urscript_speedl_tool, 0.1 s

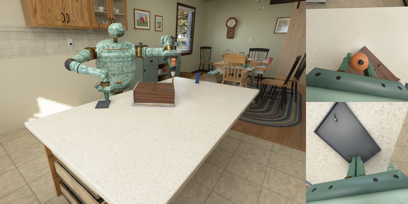R -364 465 1277, 0 100 0, -92 0 39, 2. L 157 197 1308, 26 85 -47, -87 0 -49, 35. Base. Camera 1240, 0 35 94, 100 0 0

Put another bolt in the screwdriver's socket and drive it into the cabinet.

speedl(in_tool([-0.013, -0.006, -0.049, 0.02, 0.01, -0.09]), a=5) # right
rq_move(246) # right
speedl(in_tool([0.032, -0.001, -0.050, -0.09, 0.00, 0.15]), a=5) # left
rq_move(255) # left
set_base([0.000, 0.000, 0.00])
